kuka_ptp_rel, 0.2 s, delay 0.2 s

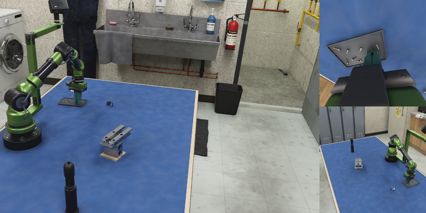R joints -54 52 37 85 -54 72 -6, 94 459 16, -1 -11 -99, 100 -6 0, 6. Camera 770 -1210 832, -10 90 -42, 99 14 6

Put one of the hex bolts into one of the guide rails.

PTP_REL {A1 0.15, A2 -2.01, A3 -1.96, A4 0.28, A5 -2.29, A6 3.46, A7 -3.92}
GRIP(0.0)
